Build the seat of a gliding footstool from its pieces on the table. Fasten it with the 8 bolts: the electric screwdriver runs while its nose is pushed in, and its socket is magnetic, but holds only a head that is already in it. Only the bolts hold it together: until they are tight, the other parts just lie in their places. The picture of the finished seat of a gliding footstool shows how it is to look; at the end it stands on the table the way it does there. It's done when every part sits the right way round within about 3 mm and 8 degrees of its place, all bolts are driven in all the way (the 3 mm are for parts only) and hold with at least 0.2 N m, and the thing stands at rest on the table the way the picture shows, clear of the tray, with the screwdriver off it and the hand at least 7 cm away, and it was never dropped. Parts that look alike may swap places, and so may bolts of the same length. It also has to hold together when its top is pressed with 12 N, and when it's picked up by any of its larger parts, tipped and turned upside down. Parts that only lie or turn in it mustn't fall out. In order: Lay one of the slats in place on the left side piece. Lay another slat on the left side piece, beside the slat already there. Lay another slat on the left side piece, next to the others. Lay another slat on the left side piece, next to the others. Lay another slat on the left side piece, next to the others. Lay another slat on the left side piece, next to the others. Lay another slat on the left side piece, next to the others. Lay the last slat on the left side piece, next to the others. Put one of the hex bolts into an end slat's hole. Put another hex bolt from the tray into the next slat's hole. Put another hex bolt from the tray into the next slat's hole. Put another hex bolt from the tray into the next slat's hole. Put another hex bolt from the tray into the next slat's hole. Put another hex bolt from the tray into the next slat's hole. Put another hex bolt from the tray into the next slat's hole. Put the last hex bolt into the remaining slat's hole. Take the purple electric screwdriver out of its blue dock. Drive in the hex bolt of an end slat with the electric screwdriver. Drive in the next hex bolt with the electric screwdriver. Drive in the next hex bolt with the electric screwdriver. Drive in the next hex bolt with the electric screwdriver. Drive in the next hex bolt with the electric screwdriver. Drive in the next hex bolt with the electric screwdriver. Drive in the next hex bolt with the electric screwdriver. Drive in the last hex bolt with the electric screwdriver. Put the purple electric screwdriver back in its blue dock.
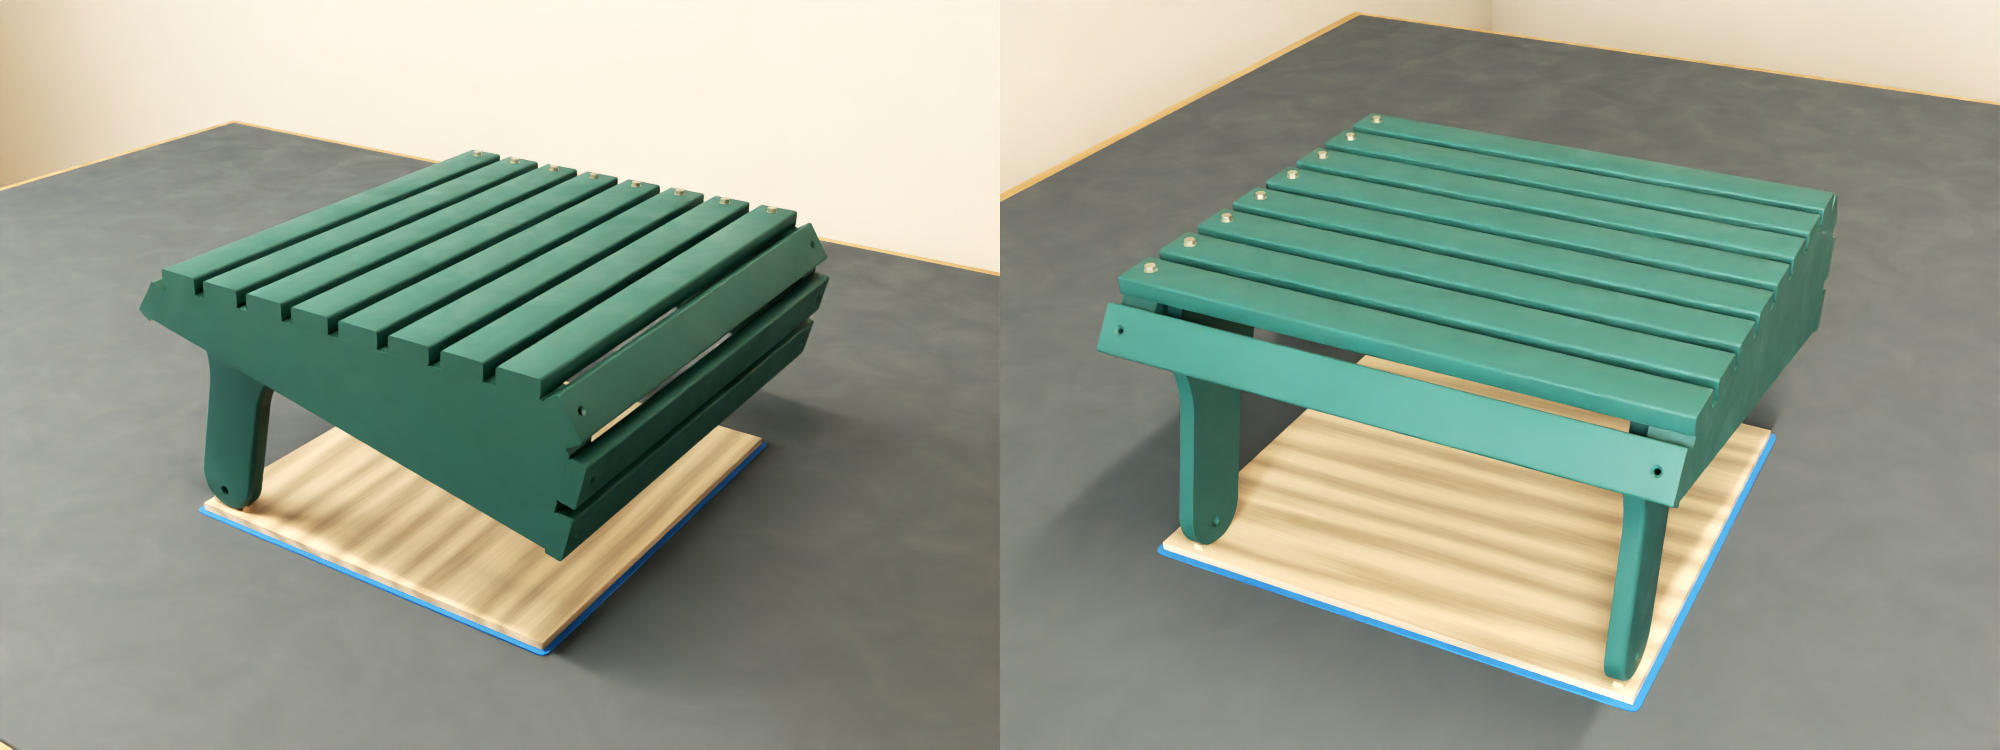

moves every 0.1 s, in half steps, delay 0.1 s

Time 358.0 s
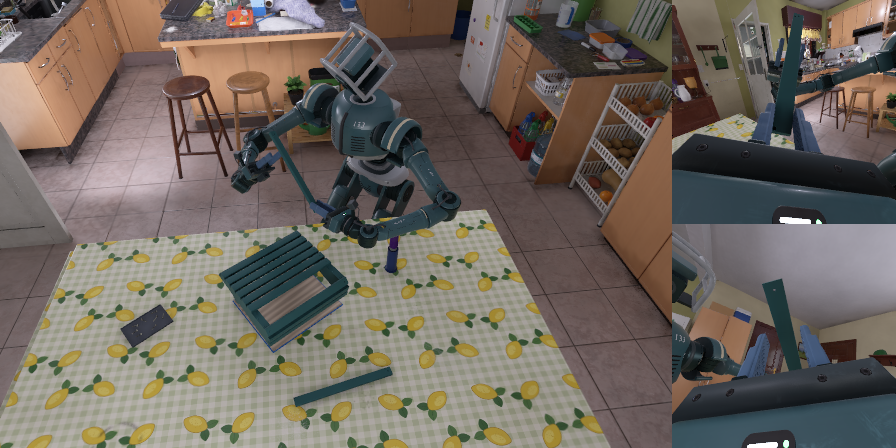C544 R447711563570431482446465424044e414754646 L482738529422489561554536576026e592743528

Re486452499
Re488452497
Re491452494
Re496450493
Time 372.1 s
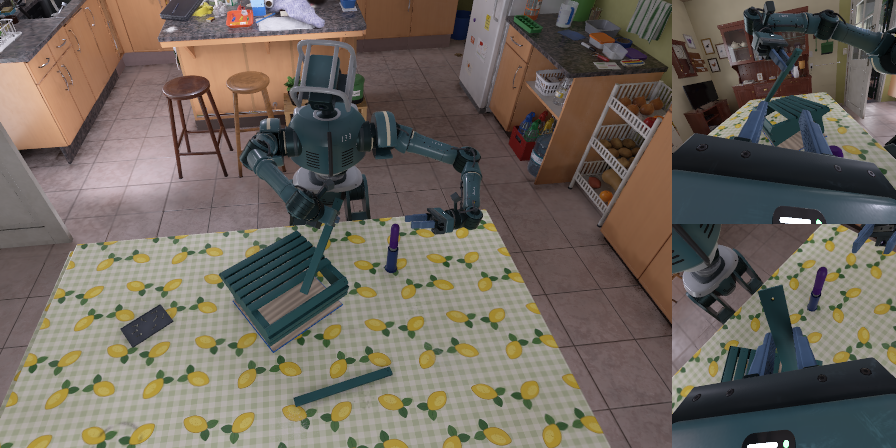C544 R497728498534580549584497446025e438692533 L557739506402489483480536591046e622741589

R473598447458524540500e488502499
R471596446459524536500e485512494
R471598448460526532500e488518491
R479588458467522525500
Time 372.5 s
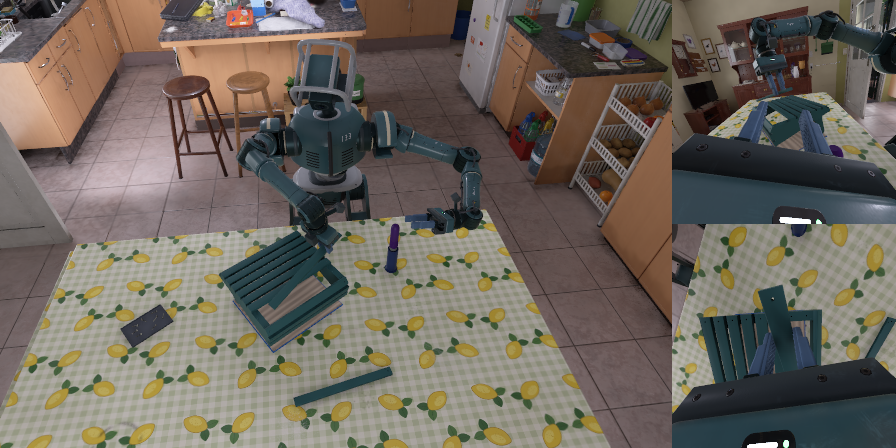C544 R492750486512598517573503431025e435693533 L557739506402489483480536591046e622741589

R486572472478514517500e500518490
R493558484488508509500e495526487
R498546491
R499530496
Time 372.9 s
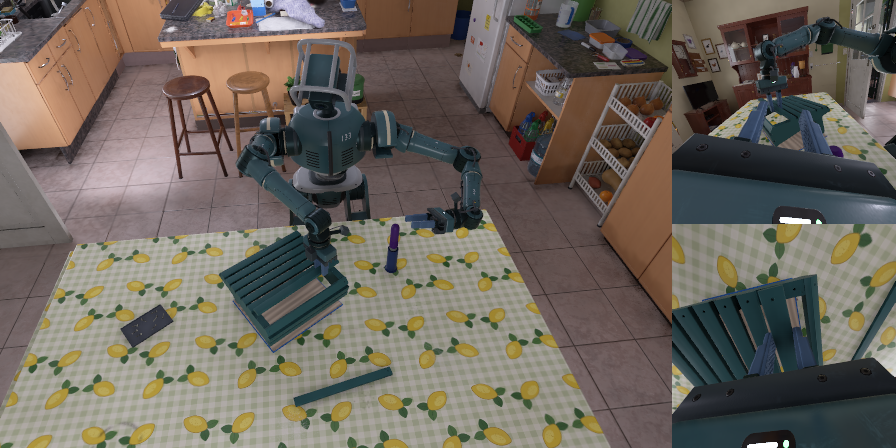C544 R489767479499600498564499423025e435697531 L557739506402489483480536591046e622740589

R500510498498500500500
R500500500
hold
hold
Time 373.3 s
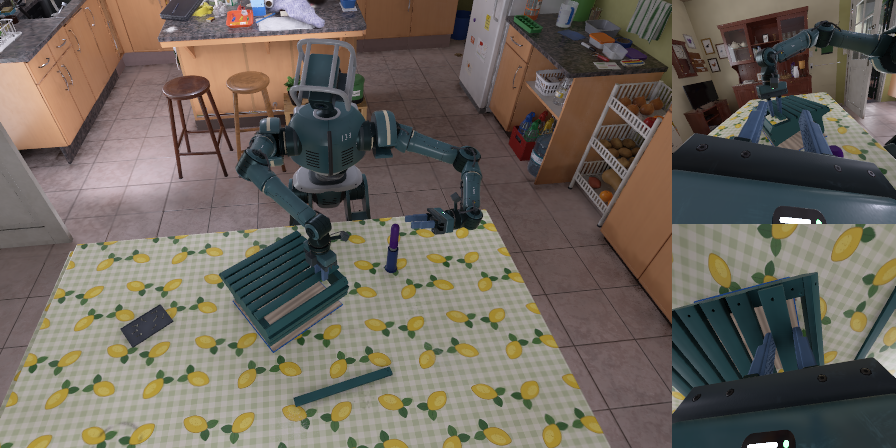C544 R489771479499600497563498423025e435699530 L557739506402489483480536591046e622740589

hold
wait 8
R500504502
R498508501
R498512501500502502500
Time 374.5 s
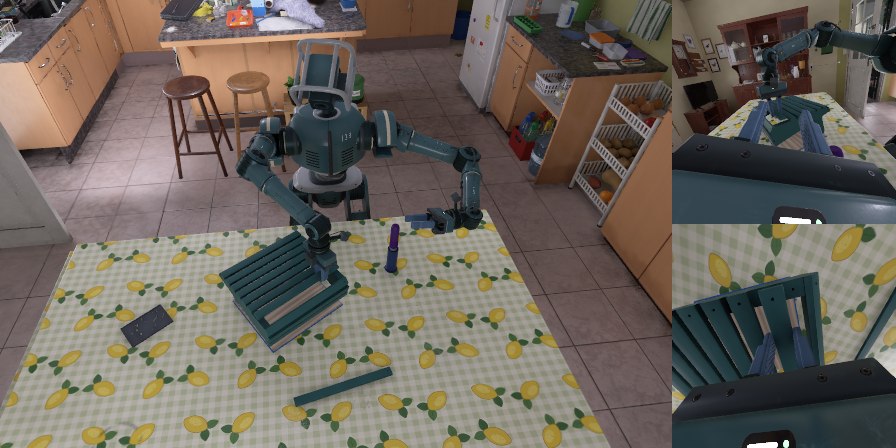C544 R489771479499600497563498423025e434699530 L557739506402489483480536591046e622740589

R498512501
R500512502500500500500
R498510500
R498510500
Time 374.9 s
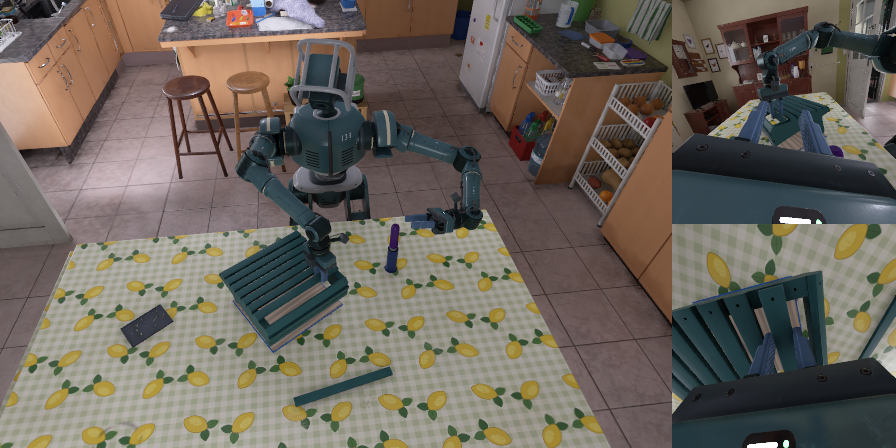C544 R488774479499600497563499422025e434700529 L557739506402489483480536591046e622740589

R500512502
R500500500500500500500
hold
hold
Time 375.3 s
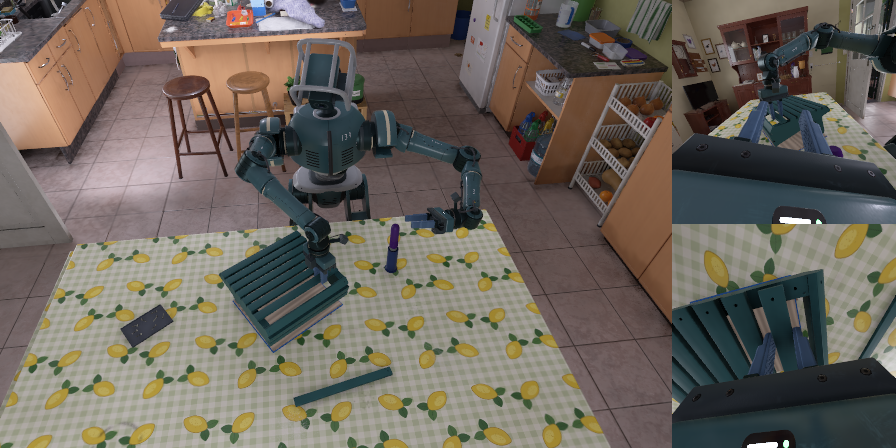C544 R488775479499600497563498422025e434701529 L557739506402489483480536591046e622740589

hold
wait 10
R502500500500500500515
R501500502502500500505
hold
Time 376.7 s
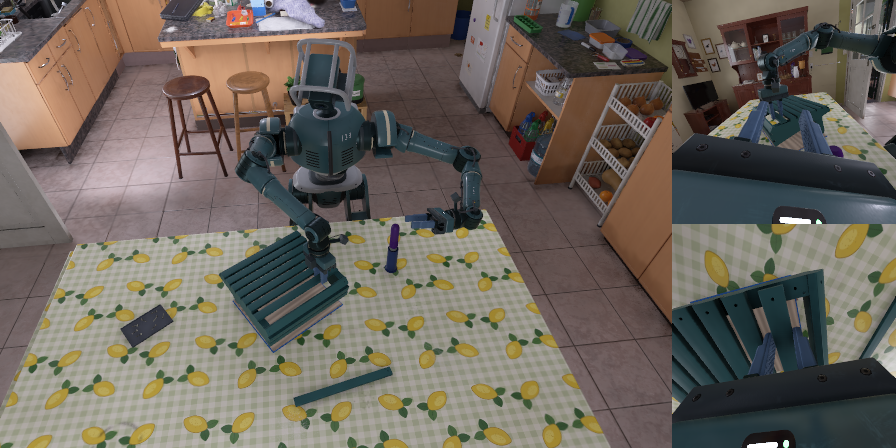C544 R488775479499600497563498422026e434701529 L557739506402489483480536591046e622740589

hold
hold
R500490498
R499476498
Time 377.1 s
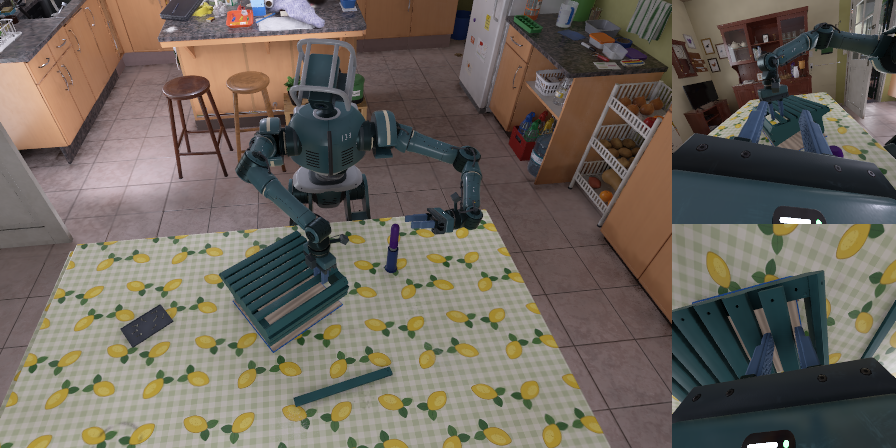C544 R488775479498600498563499422030e434701529 L557739506402489483480536591046e622740589

R499476498
R500488500500500500477
hold
R502502500
